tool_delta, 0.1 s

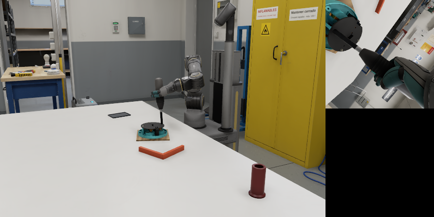R -50 260 1366, -77 26 59, -60 5 -80, 0, tips 14 38 101, 17 42 103, 4 31 101. Base. Camera 448, 0 23 97, 100 1 0

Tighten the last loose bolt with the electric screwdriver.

R501510511502509492500t507528484i499473481m500501502 B500500500
